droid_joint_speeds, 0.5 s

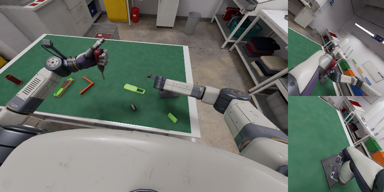R joints 59 20 -91 88 26 -92 110, 556 -83 27, -1 -2 -100, 82 -58 1, 6, tips 18 32 106, 18 62 108, 6 44 74, -10 40 66, -21 39 60. L joints -4 61 4 116 141 -44 17, 448 219 369, -17 -98 0, -98 17 0, 0, tips 65 -96 79, 21 -40 82, 5 -35 76, -11 -29 66, -29 -44 75. Torso joints 725. Base. Head 9 60. Camera 116 10 659, 49 7 -87, 15 -99 0

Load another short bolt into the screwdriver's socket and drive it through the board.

[-0.03, -0.05, 0.03, -0.08, 0.02, -0.02, 0.04, 0.93, 0.000, 0.000, 0.000, 0.000, 0.000, 0.000, 0.000, 0.000, 0.000, 0.000, 0.000, 0.000, 0.000, 0.000, 0.000, 0.00, 0.00, 0.00, 0.00, 0.00, 0.00, 0.00, 1.00, 0.000, 0.000, 0.000, 0.000, 0.000, 0.000, 0.000, 0.000, 0.000, 0.000, 0.000, 0.000, 0.000, 0.000, 0.000, 0.000, 0.000, 0.000, 0.000, 0.00, 0.00]
